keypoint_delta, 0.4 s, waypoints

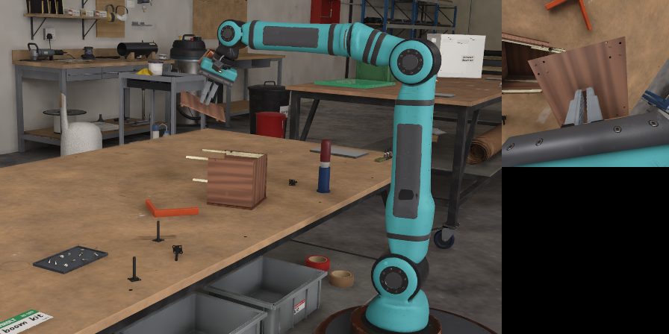R -134 234 2052, -39 91 13, -92 -37 -15, 7. Base. Camera 555, 1 21 98, 100 -3 0

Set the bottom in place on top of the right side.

R556581506575512470585530488
